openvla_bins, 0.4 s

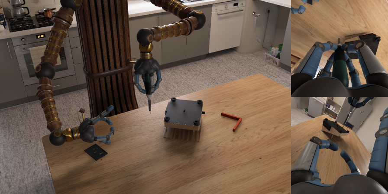R -171 151 1522, 92 -17 34, 36 69 -63, 15, tips 0 -17 163, 144 0 159, 0 18 163, -146 0 158. L 16 -38 1509, 6 88 47, -33 -42 84, 25, tips 0 22 178, 23 0 178, 0 -23 178, -22 -1 178. Base. Camera 1832, -4 -86 -51

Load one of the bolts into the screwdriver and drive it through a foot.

118 135 129 156 106 174 20 128 128 128 128 128 128 128 128 128 128 128 128 192 127 135 137 111 123 13 128 128 128 128 128 128 128 128 128 128 128 128 128 128 128
